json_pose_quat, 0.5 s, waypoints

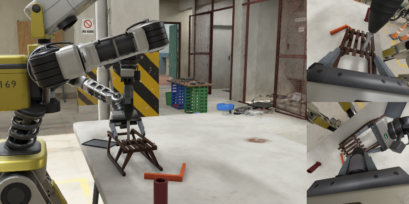R 335 73 252, -2 -2 -100, 34 94 -2, 37. L 347 104 107, 3 -85 -52, -100 -3 0, 103. Base. Camera 22 -1134 447, 32 93 -16, 95 -32 0
{"right": {"position": [0.335, 0.073, 0.252], "rotation": [0.010, -0.173, -0.985, 0.010], "gripper": 0.037}, "left": {"position": [0.347, 0.104, 0.107], "rotation": [0.340, 0.626, -0.607, 0.352], "gripper": 0.103}, "base": [0.000, 0.000, 0.000]}

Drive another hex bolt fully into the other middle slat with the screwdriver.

{"right": {"position": [0.338, 0.071, 0.264], "rotation": [0.005, -0.174, -0.985, 0.007], "gripper": 0.027}, "left": {"position": [0.347, 0.105, 0.102], "rotation": [0.337, 0.628, -0.609, 0.349]}}
